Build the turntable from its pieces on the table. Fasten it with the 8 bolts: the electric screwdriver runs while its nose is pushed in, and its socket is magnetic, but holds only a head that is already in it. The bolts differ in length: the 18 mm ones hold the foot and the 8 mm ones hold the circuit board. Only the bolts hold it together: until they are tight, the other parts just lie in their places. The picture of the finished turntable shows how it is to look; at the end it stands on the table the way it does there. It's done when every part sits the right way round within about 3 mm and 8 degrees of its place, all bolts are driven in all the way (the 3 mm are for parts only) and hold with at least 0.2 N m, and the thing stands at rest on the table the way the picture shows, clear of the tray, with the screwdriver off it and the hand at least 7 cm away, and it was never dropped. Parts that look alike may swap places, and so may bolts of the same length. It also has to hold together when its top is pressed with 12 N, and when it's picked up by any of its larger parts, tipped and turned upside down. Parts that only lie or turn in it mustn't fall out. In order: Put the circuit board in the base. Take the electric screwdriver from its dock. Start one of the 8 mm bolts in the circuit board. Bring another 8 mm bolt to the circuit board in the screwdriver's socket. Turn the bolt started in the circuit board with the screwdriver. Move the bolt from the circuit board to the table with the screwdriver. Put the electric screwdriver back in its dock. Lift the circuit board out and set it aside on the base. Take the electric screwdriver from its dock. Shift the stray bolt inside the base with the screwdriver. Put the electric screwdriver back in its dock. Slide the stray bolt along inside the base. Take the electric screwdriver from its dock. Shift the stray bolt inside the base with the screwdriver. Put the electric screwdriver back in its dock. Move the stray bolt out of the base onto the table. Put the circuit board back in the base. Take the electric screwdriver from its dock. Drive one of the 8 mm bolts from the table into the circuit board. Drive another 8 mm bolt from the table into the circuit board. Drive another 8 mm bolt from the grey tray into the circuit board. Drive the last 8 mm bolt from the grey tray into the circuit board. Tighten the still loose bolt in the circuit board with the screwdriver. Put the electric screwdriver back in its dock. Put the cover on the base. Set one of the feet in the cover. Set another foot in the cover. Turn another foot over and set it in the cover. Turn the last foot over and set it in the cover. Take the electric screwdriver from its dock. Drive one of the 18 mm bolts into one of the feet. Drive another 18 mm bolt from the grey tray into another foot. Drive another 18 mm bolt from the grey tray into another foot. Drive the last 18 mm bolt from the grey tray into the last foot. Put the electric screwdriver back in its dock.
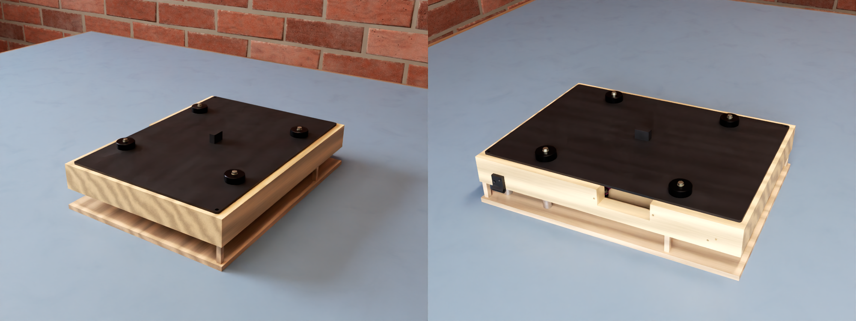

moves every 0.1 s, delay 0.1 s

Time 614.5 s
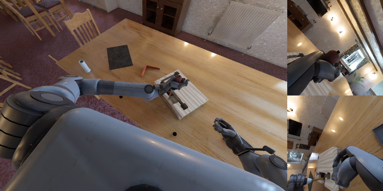C562 R594631281426498567554557562000t518539607i524550609m506543572r487541564e588575159 L558607322595496468469503405000t538441605i524463571m506464570r488468565e420591309 E521562

Li500493486m501490488r500489487
Li500493486m501490488r500489487
Li500493486m501490488r500489487
Li500493486m501490488r500489487
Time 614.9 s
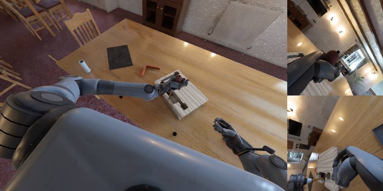C562 R594631281426498567554557562000t518539607i524550609m506543572r487541564e588575159 L558607322595496468469503405000t538441605i524463571m506464570r488468565e420591309 E521562

L500498500i500493486m501490488r500489487
L499496500i500493486m501490488r500489487
L499492501i500493486m501490488r500489487
L499489502i500493486m501490488r500489487
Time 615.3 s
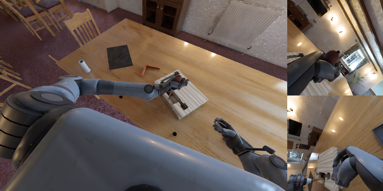C562 R594631281426498567554557562000t518539607i524550609m506543572r487541564e588575159 L558606322595495468469503405000t538441605i524463571m506464570r488468565e420591309 E521562

L499491502i500493486m501490488r500489487
L499494501i500493486m501490488r500489487
L500497500500500501500i500493486m501490488r500489487
Li500493486m501490488r500489487
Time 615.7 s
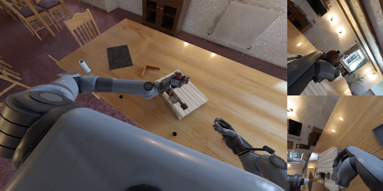C562 R594631281426498567554557562000t518539607i524550609m506543572r487541564e588575159 L558603323595496468469503405000t538441605i524463571m506464570r488468565e420588311 E521562

Li500493486m501490488r500489487
Li500493486m501490488r500489487
Li500493486m501490488r500489487
Li500493486m501490488r500489487
Li500493486m501490488r500489487
Li500493486m501490488r500489487
Li500493486m501490488r500489487
Li500493486m501490488r500489487
Li500493486m501490489r500489487
Li500493486m501490489r500489487
Li500493486m501490488r500489487
Li500493486m501490488r500489487
Li500493486m501490488r500489487
Li500493486m501490488r500489487
Li500493486m501490488r500489487
Li500493486m501490488r500489487
Li500493486m501490488r500489488
Li500493486m501490488r500489488
Li500493486m501490488r500488488
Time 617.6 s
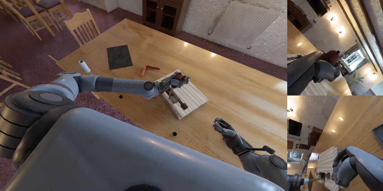C562 R594631281426498567554557562000t518539607i524550609m506543572r487541564e588575159 L558603323595496468469503405000t538441605i524463571m506464570r488468565e420588311 E521562

Li500493486m501490488r500488488
Li500493486m501490488r500488488
Li500493486m501490488r500488488
Li500493486m501490488r500489488
Li500493486m501490488r500489488
Li500493486m501490488r500489487
Li500493486m501490488r500489487
Li500493486m501490488r500489487
Li500493486m501490488r500489487
Li500493486m501490488r500489487
Li500493486m501490488r500489487
Li500493486m501490488r500489487
Li500493486m501490488r500489487
Li500493486m501490488r500489487
Li500493486m501490488r500489487
Li500493486m501490488r500489487
Li500493486m501490488r500489487
Li500493486m501490488r500489487
Li500493486m501490488r500489487
Li500493486m501490488r500489487
Li500493486m501490488r500489487
Li500493486m501490488r500489487
Li500493486m501490488r500489487
Li500493486m501490488r500489487
Li500493486m501490488r500489487
Li500493486m501490488r500489487
Li500493486m501490488r500489487
Li500493486m501490488r500489487
Li500493486m501490488r500489487
Li500493486m501490488r500489487
Li500493486m501490488r500489487
Li500493486m501490488r500489486
Li500493486m501490488r500489486
Li500493486m501490488r500489487
Li500493486m501490488r500489487
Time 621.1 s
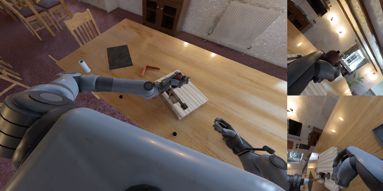C562 R594631281426498567554557562000t518539607i524550609m506543572r487541564e588575159 L558603323595496468469503405000t538441605i524463571m506464570r488469564e420588311 E521562

Li500493486m501490488r500488488
Li500493486m501490488r500488488
Li500493486m501490488r500488488
Li500493486m501490488r500488488
Li500493486m501490488r500488488
Li500493486m501490488r500488488
Li500493486m501490488r500488489
Li500493486m501490488r500488489
Li500493486m501490488r500488489
Li500493486m501490488r500488489
Li500493486m501490488r500488489
Li500493486m501490488r500488489
Li500493486m501490488r500488488
Li500493486m501490488r500489488
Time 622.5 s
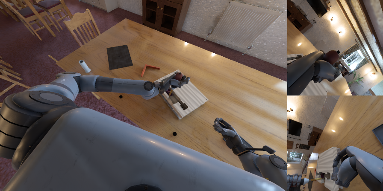C562 R594631281426498567554557562000t518539607i524550609m506543572r487541564e588575159 L558603323595496468469503405000t538441605i524463571m506464570r488468565e420588311 E521562

Li500493486m501490488r500489488
Li500493486m501490488r500489488
Li500493486m501490487r500489487
Li500493486m501490487r500489487
Li500493486m501490488r500489487
Li500493486m501490488r500489487
Li500493486m501490488r500489487
Li500493486m501490488r500489487
Li500493486m501490488r500489487
Li500493486m501490488r500489487
Li500493486m501490488r500489487
Li500493486m501490488r500488488
Li500493486m501490488r500488488
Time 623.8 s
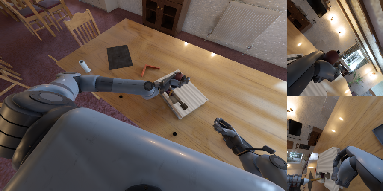C562 R594631281426498567554557562000t518539607i524550609m506543572r487541564e588575159 L558603323595496468469503405000t538441605i524463571m506464570r488469564e420588311 E521562

Li500493486m501490488r500488488
Li500493486m501490488r500488489
Li500493486m501490488r500488489
Li500493486m501490488r500488489
Li500493486m501490488r500488489
Li500493486m501490488r500488489
Li500493486m501490488r500488489
Li500493486m501490487r500488489
Li500493486m501490487r500488489
Li500493486m501490487r500488489
Li500493486m501490487r500488488
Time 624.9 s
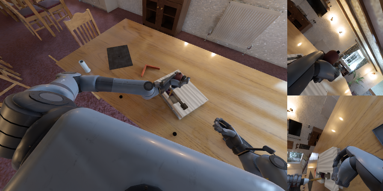C562 R594631281426498567554557562000t518539607i524550609m506543572r487541564e588575159 L558603323595496468469503405000t538441605i524463571m506464570r488468565e420588311 E521562

Li500493486m501490488r500489488
Li500493486m501490488r500489488
Li500493486m501490488r500489488
L499499500i500493486m501490488r500489488
L499497500i500493486m501490488r500489487
L499495501500502501500i500493486m501490488r500489487
L498494502500505501500i500493486m501490488r500489487
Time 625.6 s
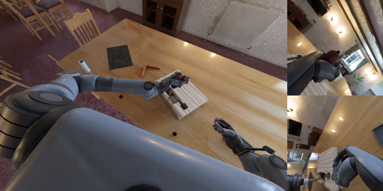C562 R594631281426498567554557562000t518539607i524550609m506543572r487541564e588575159 L558603323595496468468503405000t538441605i524463571m506464570r488468565e419587312 E521562

L496493502500510500500i500493486m501490488r500489487
L494494501501514500500i500493486m501490488r500489488
L493494500501516500500i500493486m501490488r500488488
L491498502500518501500i500493486m501490487r500488488e507553447
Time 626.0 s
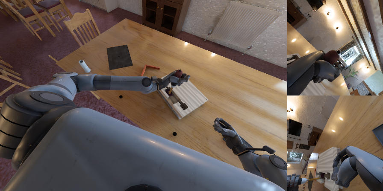C562 R594631281426498567554557562000t518539607i524550609m506543572r487541564e588575159 L556600323588495452452504412000t538441605i524463571m506464570r488469564e417594304 E521562

L487503505500521502500i500493486m501490487r500488489
L485502504500524501500i500493486m501490487r500488489
L487499503500527500500i500493486m501490487r500488489
L488498503501528499500i500493486m501490487r500488489
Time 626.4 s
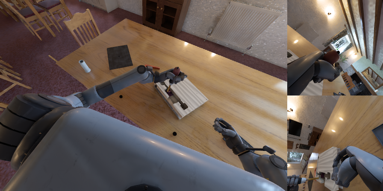C562 R594630281426498567554557562000t518539607i524550609m506543572r487541564e588575159 L551601324571496430430502428000t538441604i524463571m506464570r488469564e423605295 E521562

L489497502501525499500i500493486m501490487r500488489
L491496501501521500500i500493486m501490487r500488489
L494497500501515500500i500493486m501490487r500488489
L497498500501509500500i500493486m501490487r500488489
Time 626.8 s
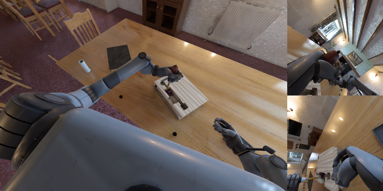C562 R594631281426498567554557562000t518539607i524550609m506543572r487541564e588575159 L545600324539495408408502460000t538441604i524463571m506464570r488469564e433602304 E521562

Li500493486m501490487r500488489
L500498499501502500500i500493486m501490487r500488489
Li500493486m501490487r500488489
L500499499501500500500i500493486m501490487r500488490
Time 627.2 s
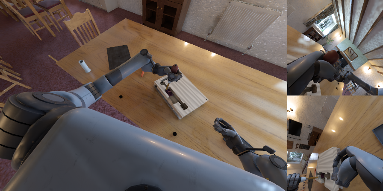C562 R594631281426498567554557562000t518539607i524550609m506543572r487541564e588575159 L544600324534495406406503466000t538441604i524463571m506464570r488469564e435602305 E521562

Li500493486m501490487r500488490
Li500493486m501490487r500488490
Li500493486m501490487r500488489
Lt499497498i500493486m501490487r500488489
Li500493486m501490487r500488490
Lt499495497i500493486m501490487r500488490
Li500493486m501490487r500488490
Li500493486m501490487r500488490
Li500493485m501490487r500488490
Li500493485m501490487r500488490
Li500493485m501490487r500488490
Li500493486m501490487r500488490
Li500493486m501490487r500488490
Li500493485m501490487r500488490
Li500493485m501490487r500488490
Li500493485m501490487r500488490
Li500493485m501490487r500488490
Li500493485m501490487r500488490
Li500493485m501490487r500488490
Li500493485m501490487r500488490
Li500493485m501490487r500488490
Li500493485m501490487r500488490
Li500493485m501490487r500488490
Li500493485m501490487r500488490
Li500493485m501490487r500488490
Li500493485m501490487r500488490
Li500493485m501490487r500488490
Li500493485m501490487r500488490
Li500493485m501490487r500488490
L500502500i500493485m501490487r500488490
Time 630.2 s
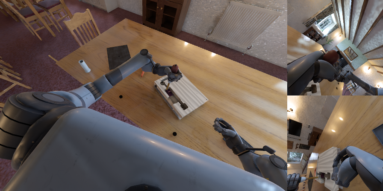C562 R594631281426498567554557562000t518539607i524550609m506543572r487541564e588575159 L544600324534495406406503466000t538441604i524463571m506464570r488468564e435602305 E521562

L499509501i500493485m501490487r500488490
L499513501i500493485m501490487r500488490
L499513501i500493485m501490487r500488490
L499509500i500493485m501490487r500488490
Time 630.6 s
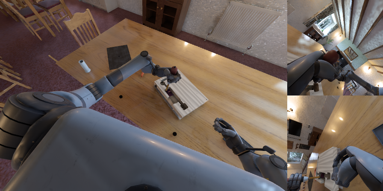C562 R594631281426498567554557562000t518539607i524550609m506543572r487541564e588575159 L544604324534495406406503466000t538441604i524463571m506464570r488468564e436602305 E521562

L499506500i500493485m501490487r500488490
L500503499i500493485m501490487r500488490
L500502498i500493485m501490487r500488490
L501502498i500493485m501490487r500488490
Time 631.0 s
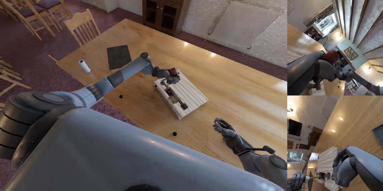C562 R594631281426498567554557562000t518539607i524550609m506543572r487541564e588575159 L544607324534496406406503466000t538441604i524463571m506464570r488468564e436603304 E521562

L501503498i500493485m501490487r500488491
L501504497i500493485m501490487r500488491
Li500493485m501490487r500488491
L500504498i500493485m501490487r500488490
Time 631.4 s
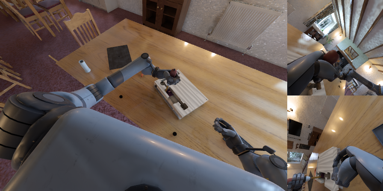C562 R594631281426498567554557562000t518539607i524550609m506543572r487541564e588575159 L544607323534497406406503466000t538441604i524463571m506464570r488468565e436603304 E521562

L500505499i500493485m501491487r500488490
L501505500i500493485m501491487r500488490
Li500493485m501491487r500488490
L500504501i500493485m501490487r500488490
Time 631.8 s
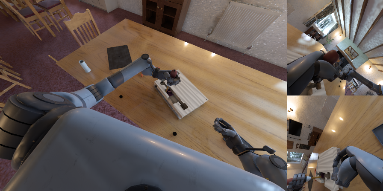C562 R594630281426498567554557562000t518539607i524550609m506543572r487541564e588575159 L544608323534497406406503466000t538441604i524463571m506464570r488468564e437603304 E521562

L500504501i500493485m501490487r500488490
Li500493485m501490487r500488490
Li500493485m501491487r500488490
Li500493485m501491487r500488490
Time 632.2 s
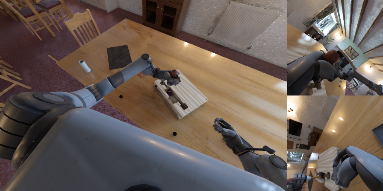C562 R594630281426498567554557562000t518539607i524550609m506543572r487541564e588575159 L545608323534498406406503466000t538441604i524463571m506464570r488468564e437603304 E521562

Li500493485m501491487r500488490
Li500493485m501490487r500488490
Li500493485m501491487r500488490
Li500493485m501491487r500488490
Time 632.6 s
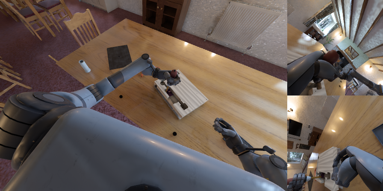C562 R594630281426498567554557562000t518539607i524550609m506543572r487541564e588575159 L545608323534498406406503466000t538441604i524463571m506464570r488468564e437603304 E521562

Li500493485m501491487r500488490
L500503501i500493485m501491487r500488490
L500501502i500493485m501491487r500488490
L499500502i500493485m501491487r500488490
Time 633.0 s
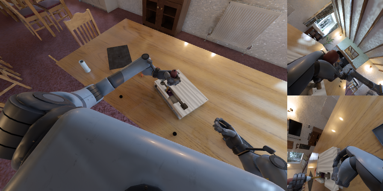C562 R594630281426498567554557562000t518539607i524550609m506543572r487541564e588575159 L545608323534498406406503466000t538441604i524463571m506464570r488468564e437603304 E521562

L499499503i500493485m501491487r500488490
L499498503i500493485m501491486r500488490
L498498503i500493485m501491486r500488490
L498497503i500493485m502491486r500488490
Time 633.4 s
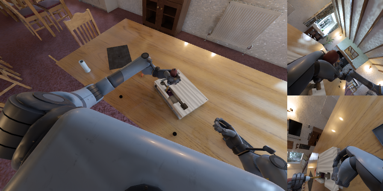C562 R594630281426498567554557562000t518539607i524550609m506543572r487541564e588575159 L544607324534497406406503466000t538441604i524463571m506464570r488468564e436603304 E521562

L499496501i500493485m502490487r500488490
L499495500i500493485m502490487r500488490
Li500493485m502490487r500488490
Li500493485m502491487r500488490
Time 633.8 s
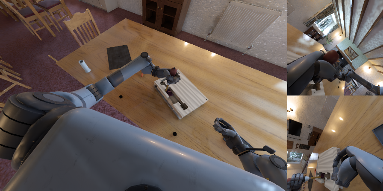C562 R594630281426498567554557562000t518539607i524550609m506543572r487541564e588575159 L544606324534495406406503466000t538441604i524463571m506464570r488468564e436603304 E521562

Li500493485m502491486r500488490
Li500493485m502491486r500488490
Li500493485m502491486r500488490
Li500493485m502490487r500488490
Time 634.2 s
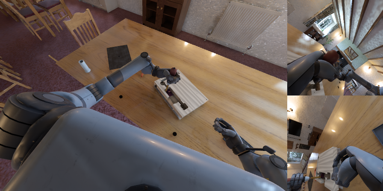C562 R594630281426498567554557562000t518539607i524550609m506543572r487541564e588575159 L544606324534495406406503466000t538441604i524463571m506464570r488468564e436603304 E521562

Li500493485m502490487r500488490
Li500493485m502490487r500488490
Li500493485m502491487r500488490
Li500493485m502491487r500488490
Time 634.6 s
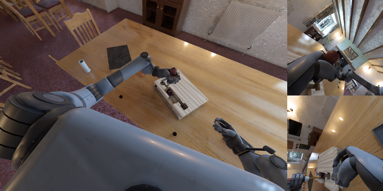C562 R594631281426498567554557562000t518539607i524550609m506543572r487541564e588575159 L544606324534495406406503466000t538441604i524463571m506464570r488468564e436603304 E521562

Li500493485m502491486r500488490
Li500493485m502491486r500488490
Li500493485m502491487r500488490
Li500493485m502490487r500488490
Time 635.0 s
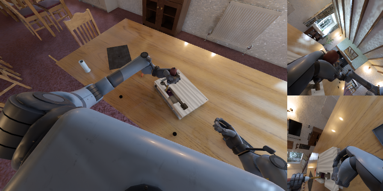C562 R594631281426498567554557562000t518539607i524550609m506543572r487541564e588575159 L544606324534495406406503466000t538441604i524463571m506464570r488468564e436603304 E521562

Li500493485m502490487r500488490
Li500493485m502491487r500488490
Li500493485m502491487r500488490
Li500493485m502491486r500488490
Li500493485m502491486r500488490
Li500493485m502491487r500488490
Li500493485m502490487r500488490
Li500493485m502490487r500488490
Li500493485m502490487r500488490
Li500493485m502491487r500488490
Li500493485m502491486r500488490
Li500493485m502491486r500488490
Li500493485m502491487r500488490
Li500493485m502490487r500488490
Li500493485m502490487r500488490
Li500493485m502490487r500488490
Li500493485m502491487r500488490
Li500493485m502491486r500488490
Li500493485m502491486r500488490
Li500493485m502491487r500488490
Li500493485m502490487r500488490
Li500493485m502490487r500488490
Li500493485m502490487r500488490
Li500493485m502491487r500488490
Li500493485m502491486r500488490
Li500493485m502491486r500488490
Li500493485m502490487r500488490
Li500493485m502490487r500488490
Li500493485m502490487r500488490
Li500493485m502491487r500488490
Li500493485m502491487r500488490
Li500493485m502491487r500488490
Li500493485m502491486r500488490
Li500493485m502491486r500488490
L500500500i500493485m502490487r500488490
L500503500i500493485m502490487r500488490
L499504500i500493485m502490487r500488490
L500503498i500493485m502491487r500488490
